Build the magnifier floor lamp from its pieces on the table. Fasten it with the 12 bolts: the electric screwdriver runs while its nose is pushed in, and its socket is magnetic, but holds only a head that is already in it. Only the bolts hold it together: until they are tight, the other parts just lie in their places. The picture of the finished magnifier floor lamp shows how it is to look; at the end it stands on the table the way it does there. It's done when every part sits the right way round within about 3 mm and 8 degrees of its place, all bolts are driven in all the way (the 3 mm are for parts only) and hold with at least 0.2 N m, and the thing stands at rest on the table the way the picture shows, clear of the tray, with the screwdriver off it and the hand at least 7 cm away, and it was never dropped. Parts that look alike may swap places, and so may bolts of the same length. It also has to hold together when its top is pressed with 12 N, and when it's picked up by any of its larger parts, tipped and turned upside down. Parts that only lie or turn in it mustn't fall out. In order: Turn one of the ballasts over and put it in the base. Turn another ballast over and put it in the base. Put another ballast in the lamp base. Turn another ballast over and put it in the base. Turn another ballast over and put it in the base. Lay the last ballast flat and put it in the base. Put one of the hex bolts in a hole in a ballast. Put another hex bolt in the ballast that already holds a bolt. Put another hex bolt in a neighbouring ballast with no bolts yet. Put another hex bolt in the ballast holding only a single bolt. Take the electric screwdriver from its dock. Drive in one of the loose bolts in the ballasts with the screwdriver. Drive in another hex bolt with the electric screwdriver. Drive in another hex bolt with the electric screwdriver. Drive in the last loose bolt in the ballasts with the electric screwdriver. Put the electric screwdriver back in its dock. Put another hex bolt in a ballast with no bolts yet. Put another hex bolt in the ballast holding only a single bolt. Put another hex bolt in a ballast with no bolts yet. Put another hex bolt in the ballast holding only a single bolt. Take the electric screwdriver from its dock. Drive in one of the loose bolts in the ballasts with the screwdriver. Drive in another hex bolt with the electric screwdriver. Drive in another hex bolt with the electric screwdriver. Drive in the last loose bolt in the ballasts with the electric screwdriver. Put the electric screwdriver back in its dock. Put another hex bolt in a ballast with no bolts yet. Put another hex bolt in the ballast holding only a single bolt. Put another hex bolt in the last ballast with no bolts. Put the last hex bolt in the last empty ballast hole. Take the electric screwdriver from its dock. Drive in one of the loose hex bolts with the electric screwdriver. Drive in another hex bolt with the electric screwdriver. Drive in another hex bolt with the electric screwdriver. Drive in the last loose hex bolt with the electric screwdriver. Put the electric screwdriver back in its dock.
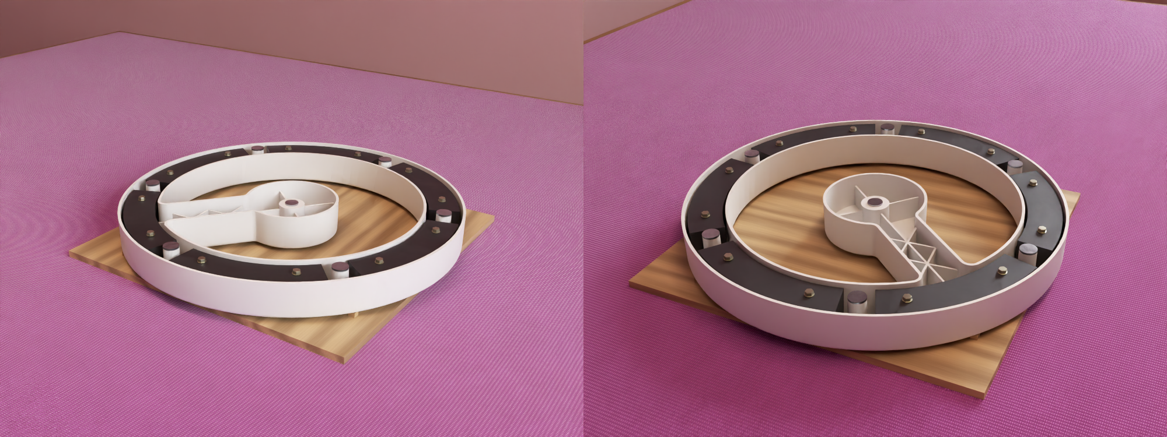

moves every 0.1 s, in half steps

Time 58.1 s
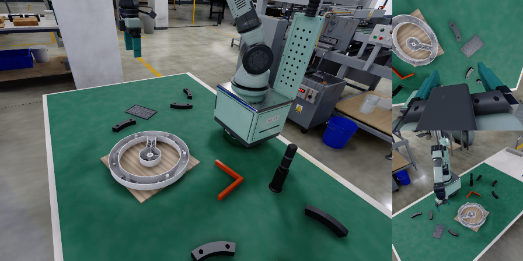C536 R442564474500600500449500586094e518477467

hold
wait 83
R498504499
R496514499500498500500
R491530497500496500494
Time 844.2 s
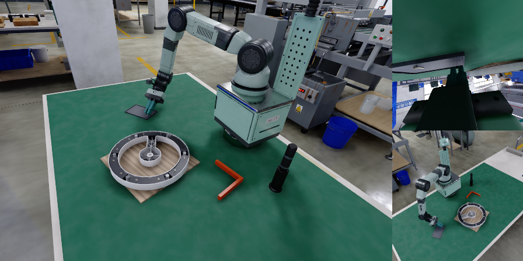C536 R448646489467563430591500458006e490534511

R518476473513500492500
R526472463520498490500
R533474450526498488500
R538476441531500486500
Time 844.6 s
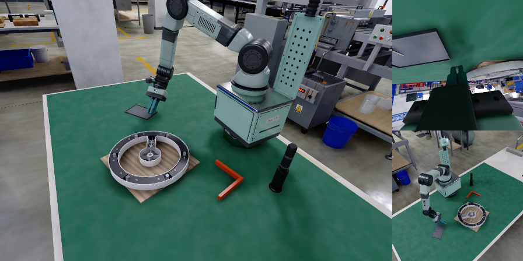C536 R454641480473576441591500458006e489521502

R541480438533500484500
R542480437533500484500
R541484438531500484500
R543486439531500484500
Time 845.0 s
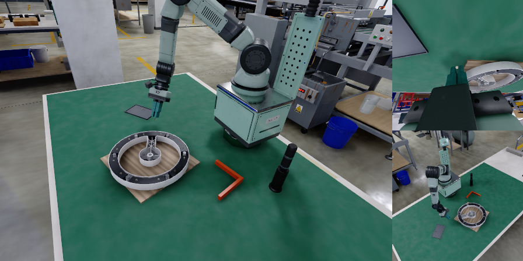C536 R462637467482590461591500458006e491506483

R543488439533498484500
R544490437533498484500
R545492435533500484500
R543494439533500484500
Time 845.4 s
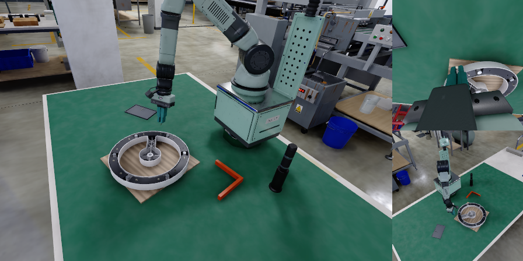C536 R472635454493598484591499458006e494498461

R541496440531500484500
R538498441531500486500e547510328
R541498440531500486500e561520333
R541498438533500486500e576532336
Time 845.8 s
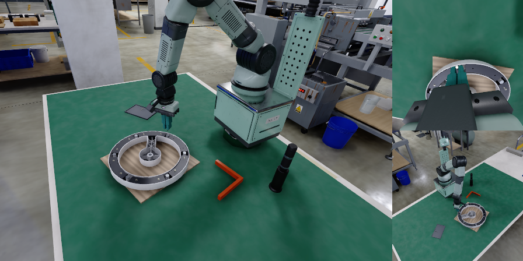C536 R480634441504600506591499459006e503499426

R543500439533502484500
R544500437533502484500
R544502437533500484500
R543504439533500484500
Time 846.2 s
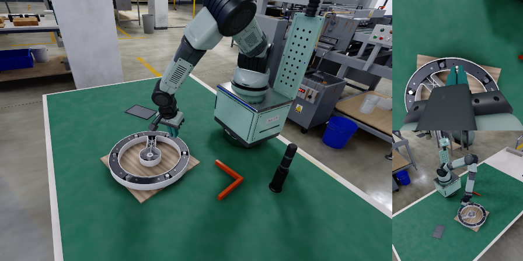C536 R489634428515594530591499458006e522511396

R543506441533500486500
R535506451527500489500
R528506459520500490500
R518506473513500492500
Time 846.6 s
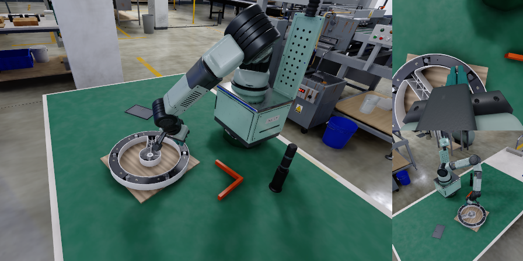C536 R496635418522585547591500458006e536523383

R512506483508500495500
hold
hold
hold
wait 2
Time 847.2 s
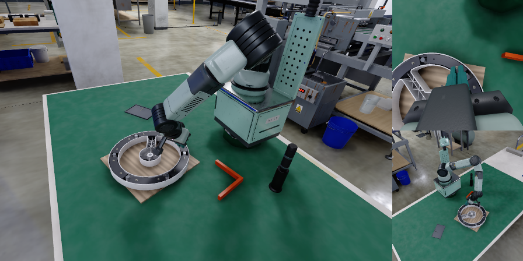C536 R497636417523584549591499458006e537526381

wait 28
R500502500
R500506500
R500508500
R498510499
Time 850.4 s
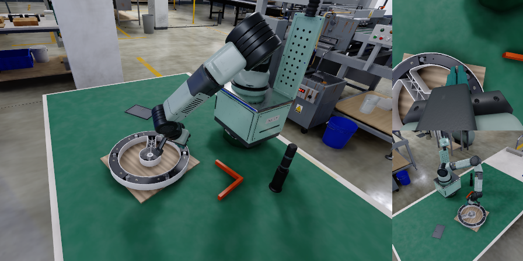C536 R497637417523584549591499458006e537526381

R498508499
R500506500
R500506500
R500506500
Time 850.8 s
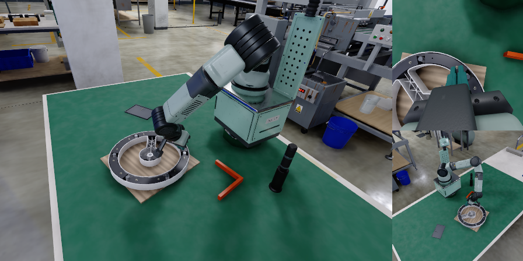C536 R497638417524584549591499458006e536528381

R500500500
hold
hold
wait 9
R500502500
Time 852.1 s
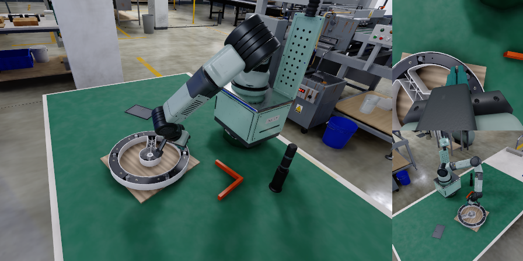C536 R497638417523584549591499458006e536528381

hold
R502502501
R500502500
hold
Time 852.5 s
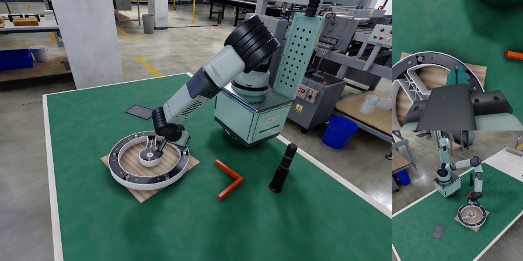C536 R497639417523584549591499458006e536528381

R498502499
hold
R500502500
R501502498
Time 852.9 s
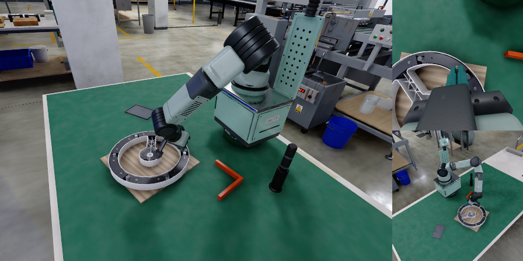C536 R497639417523584549591499458006e536528381

R500502500
R500502500
R500502500
R500502500
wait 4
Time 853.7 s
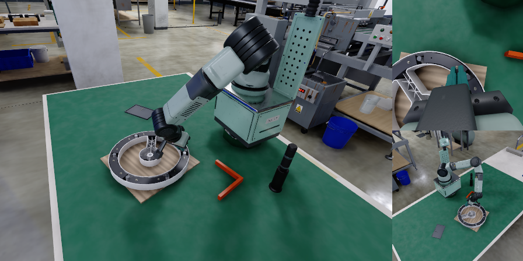C536 R497639417523584549591499458006e536529381

Re494494504
hold
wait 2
R500502500500500500514
R500502500500500500505
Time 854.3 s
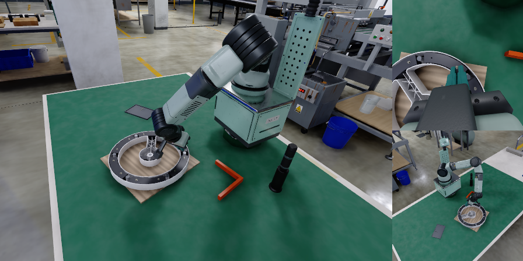C536 R497639417523584549591499458006e535528381

hold
hold
hold
hold
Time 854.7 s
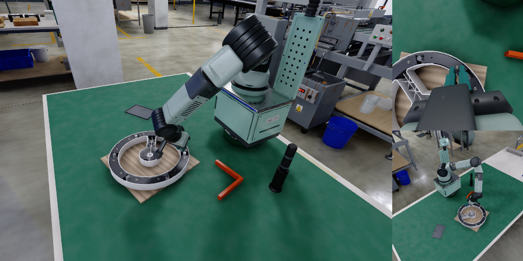C536 R497639417523584549591499458011e535528381

hold
hold
hold
hold
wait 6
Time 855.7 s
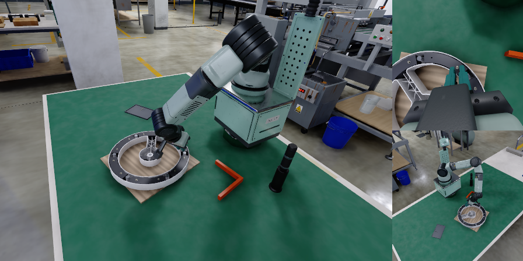C536 R497639417523584549591499458011e535528381

hold
hold
hold
R501500503
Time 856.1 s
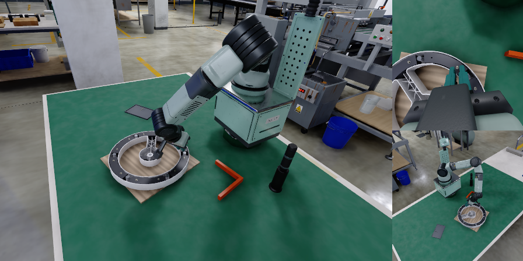C536 R497639417523584549591499458011e535528381

R499496502499500502504
R494490511495500502500
R486486521490500503500
R476484536485500507500
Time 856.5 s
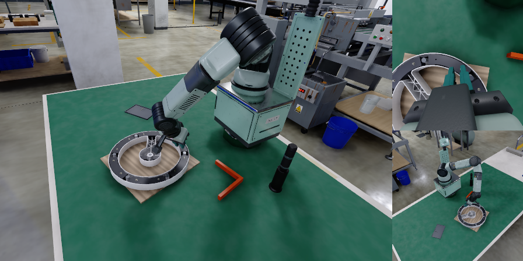C536 R495637420522587545591499458015e534524383

R466484552480500510500
R458486563474500512500
R453488572469502514500
R448490579467502516500
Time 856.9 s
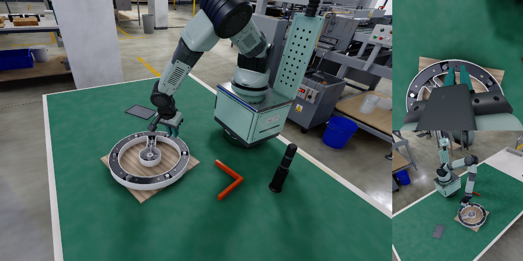C536 R486635434513596526591499457015e521512396

R449492577467500516505
R449496575467500516500e411446653
R449496577467500516500e421460659
R449498575469500516500e439476652
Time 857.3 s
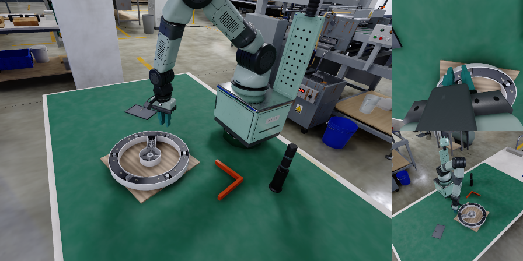C536 R475634450502600502591499457020e502500428

R447500576469500516500
R447504576469498516500e458500663
R446504578467500516500
R447506576467500516504
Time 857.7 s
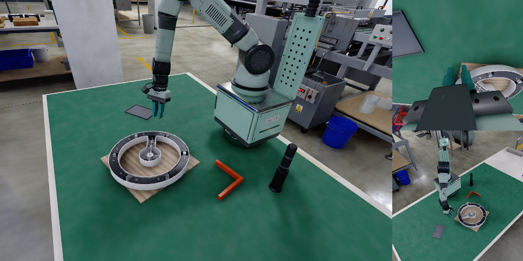C536 R464635467491597479590499457020e493500460

R449506577467500516500
R449508577467500516500
R449510577467500516500
R450514580467500516500
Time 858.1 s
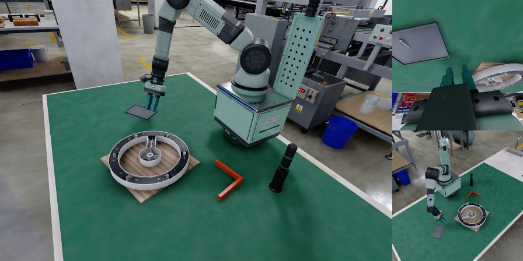C536 R453637483480588456591499458024e489509485

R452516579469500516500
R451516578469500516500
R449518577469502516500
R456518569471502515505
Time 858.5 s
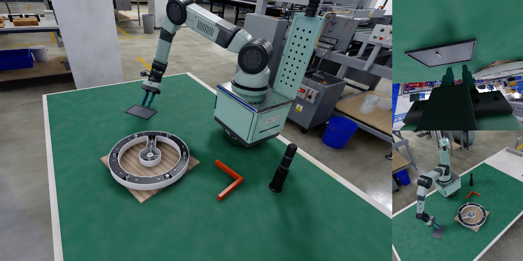C536 R442640500471572437590500457024e489526504

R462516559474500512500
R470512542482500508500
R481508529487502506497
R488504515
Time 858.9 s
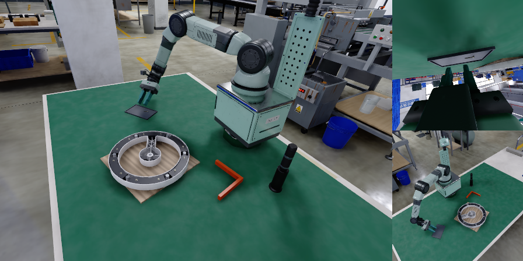C536 R437643508467562429590499457026e491540515

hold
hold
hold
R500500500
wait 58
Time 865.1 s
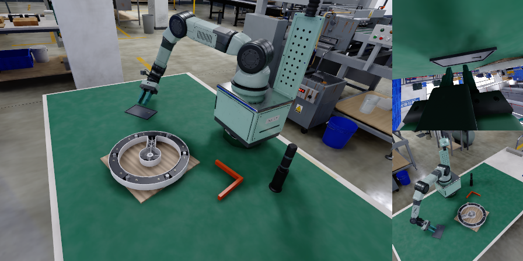C536 R437643509466562429590500457026e491541515

R500500500500500500504
R502498501
R503494503505500498512
R508486507512500496500
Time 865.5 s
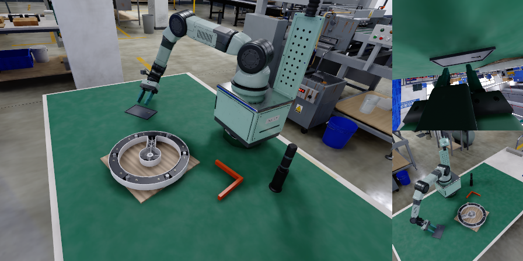C536 R437642509467564431590500457041e491540515

R512476509518500492515
R516468510524500487500
R517464512529500485511
R519464513528500487500
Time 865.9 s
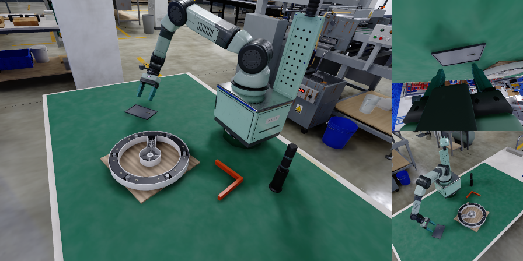C536 R441635512473578444590500457066e490527507

R517470512526500488504
R514478509520498490500
R509484505513498494500
R505492504508500496500
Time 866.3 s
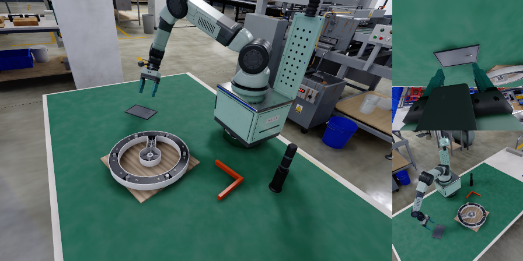C536 R443630513478586454590500457070e490518500

hold
hold
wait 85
R501500498500498500500
R501500498500494500500
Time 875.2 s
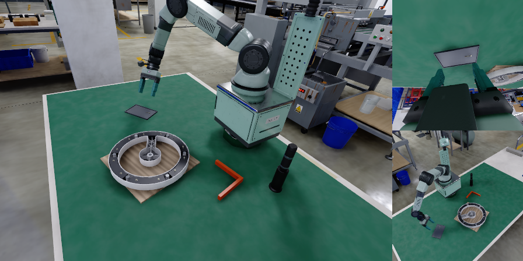C536 R443630513479587455591500457070e490518499

R501502496500490500503
R504502495500482500500
R504502495503474499497
R505504493503468499500
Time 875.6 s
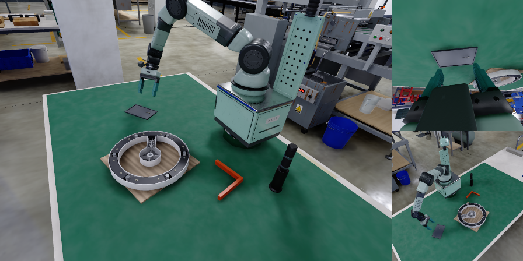C536 R444631513485587453595500469073e489519498

R505506491502464501493
R506506494502464501500
R506504494503464499500
R505504493503462499500
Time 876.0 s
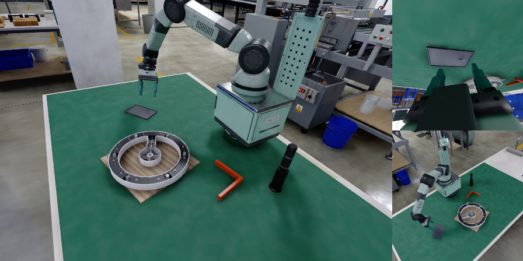C536 R445632511498588452600500495066e487523497

R505504493502462501497
R505506493502464501500
R506506494503464499500
R506504496502462501500
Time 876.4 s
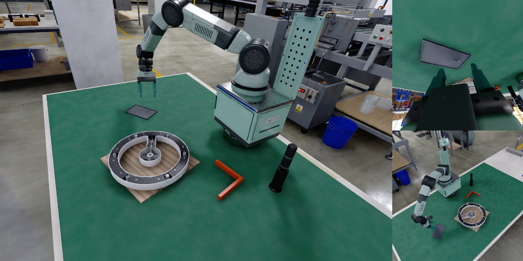C536 R446633510511589455597500523063e485526495

R505502498502462501500
R506504496502462501500
R506504496502462501496
R505504498503464499500
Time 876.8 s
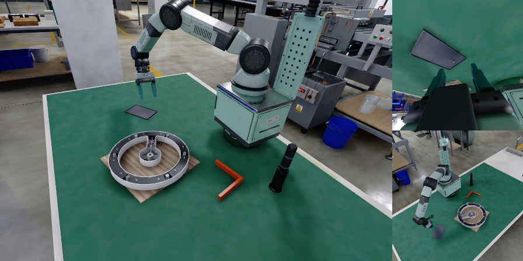C536 R447634509522589461587500550063e483528493

R505502498503464499495
R505502498502462501500
R504502499502464501500
R503502499504464501500
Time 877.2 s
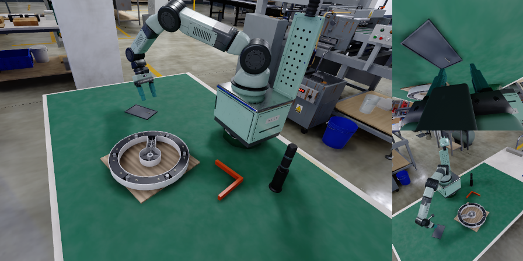C536 R448634509532590470570499571058e481530490

R503502499504464501500
R504502501502462501500e492502476
R504502501502462501497
R504502499502464501507
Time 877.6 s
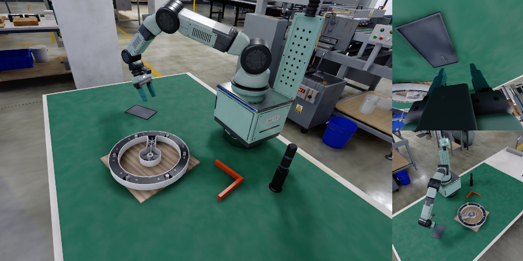C536 R449634509538591481548498588058e480530485

R503502499502462501500
R502502501502462501500
R502500501501464503500
R502500501501462503500
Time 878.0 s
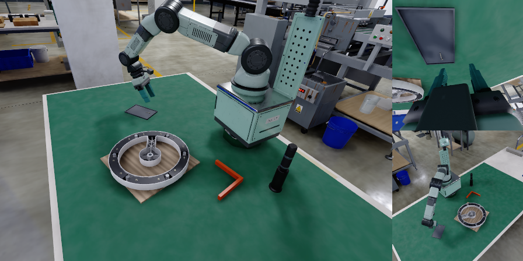C536 R450635509540591493522498598055e479529481

R501500503502462501497
R501500503502464501507
R502500501502464501500
R502500501501462503500
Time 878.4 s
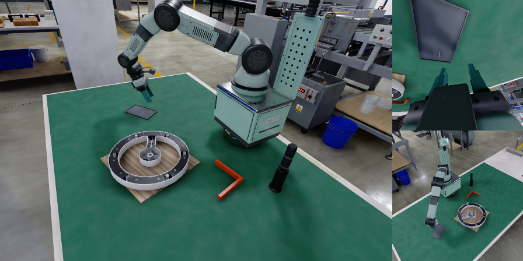C536 R450635509540592505494497600052e479526477

R502500501501462503500
R500500500502462501500
R499500502502464501497
R500500500502464501500
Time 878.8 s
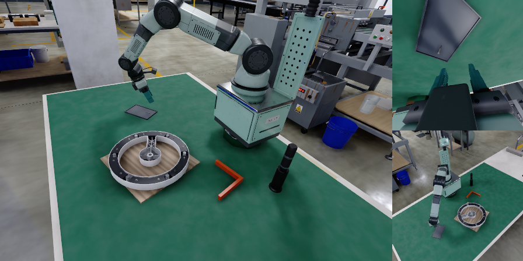C536 R450635509536592517467496594052e480523473

R500500500502462501496
R500500500502464501500
R500500500502464501500
R501500498502464501500
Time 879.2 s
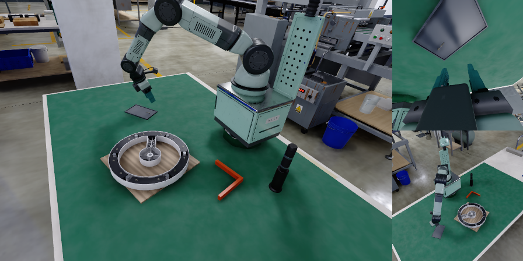C536 R450635509529592527443494582048e481520469

R500500500502462501500
R500502500502462501500
R499502497502464501496
R499500497502464501500
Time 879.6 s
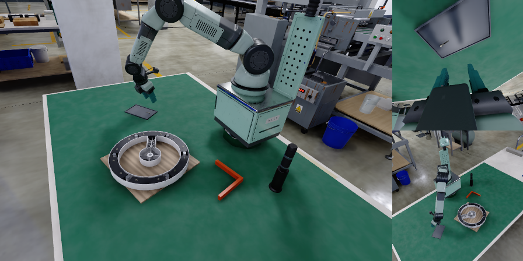C536 R450635509520591535422493562048e482517466

R498500499502462501500
R500500500503462499505
R500500500503464499500
R499500497503464499500
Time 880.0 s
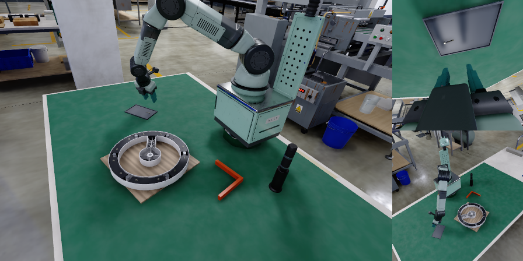C536 R450635509510591541408493538043e484514463

R499502496504462499500
R499502496504464499500
R499502496504464499497
R499502497504464499500
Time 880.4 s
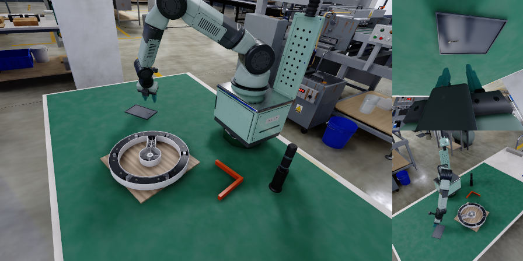C536 R450636508499589545401493512040e484513458

R498502495504462499500
R498504495506462500500
R499504496508464501497
R499504496508464501500
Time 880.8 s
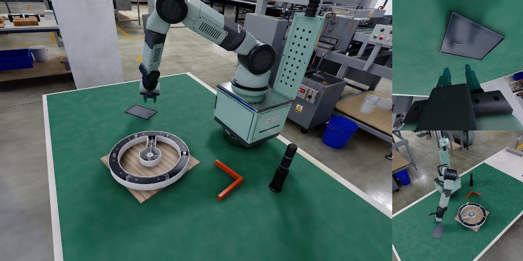C536 R449636507486587546402493484037e485515448

R499504496508464503500
R500506494508464503500
R499506491510464502500
R499504491512464502500
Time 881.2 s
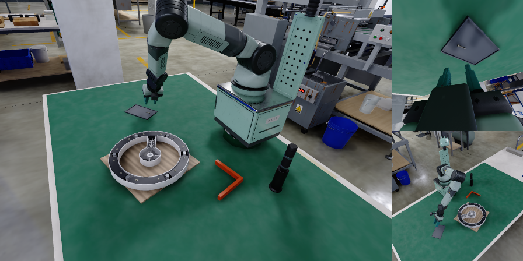C536 R449638505473585546410494458037e485524431

R499504491511464504496e511574421
R499506491511464506500
R499508491512466507494
R499508491512466507500
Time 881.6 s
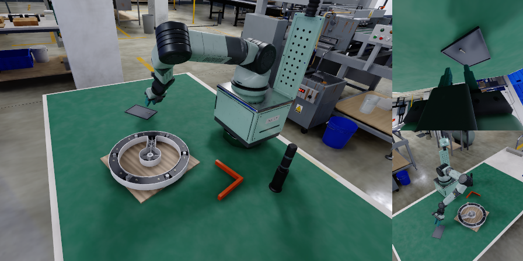C536 R449639503458580544424496435031e488541416

R499508491514466509500
R500508489513466511500
R500508487512466513497
R500508487512468513507
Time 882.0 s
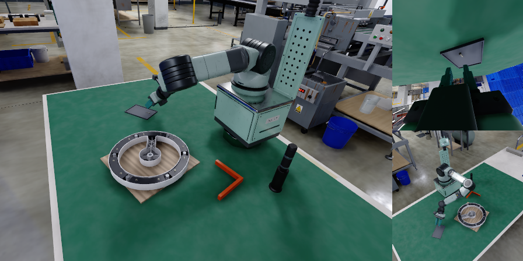C536 R449641501442572538443498418028e493561407

R498508487512470513500
R500508487510472514500
R499508491507478511500
R500506494504486508500
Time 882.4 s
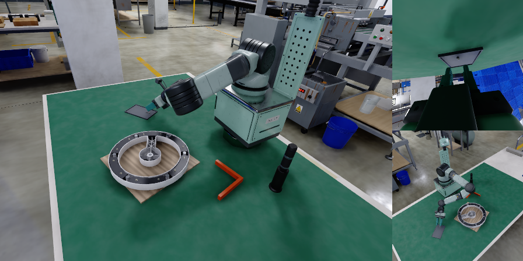C536 R449642498429564530460500408028e498577404

R499504496502492505503
R501502498501496503500
R500500500500498500496
hold
